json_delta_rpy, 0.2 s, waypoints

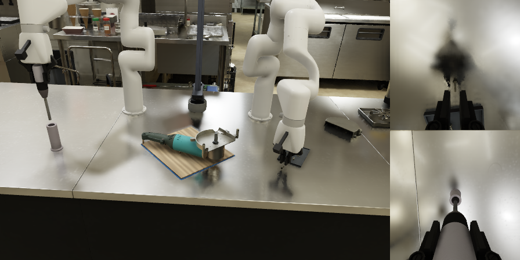R 458 -561 311, 19 1 -98, 0 -100 -1, 37. L 507 360 45, 1 0 -100, -61 -79 0, 11. Camera 1468 48 674, -88 -3 -48, -5 100 3

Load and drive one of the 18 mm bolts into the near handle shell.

{"right": {"position": {"x": -0.1, "y": 0.0, "z": 1.3}, "rotation": {"roll": 0.0, "pitch": -0.1, "yaw": 0.0}, "grip": 0.00}, "left": {"position": {"x": 0.0, "y": 0.0, "z": -5.0}}}
